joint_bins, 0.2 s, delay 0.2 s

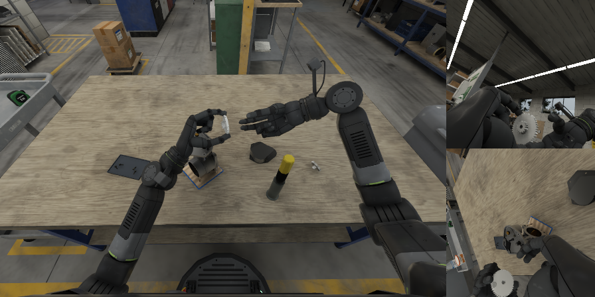R joints 38 30 -18 106 88 -86 105, 444 -67 1078, -23 97 -2, 50 10 -86, 66, tips 15 6 124, 24 87 125, 6 87 125, -10 40 66, -22 39 60. L joints 5 11 -18 113 120 -24 -48, 428 -2 1076, 25 -97 2, -63 -18 -75, 28, tips 15 -17 124, 15 -76 126, 6 -45 63, -10 -43 56, -22 -41 51. Torso joints 324. Base. Head 0 50. Camera 78 -1 1410, 63 0 -78, 0 -100 0

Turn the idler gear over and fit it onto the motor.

127 129 128 127 127 129 117 176 128 128 128 128 128 128 128 128 128 128 128 128 128 128 128 122 134 136 133 132 123 131 37 128 128 128 128 128 128 128 128 128 128 128 128 128 128 128 128 128 128 128 128 128
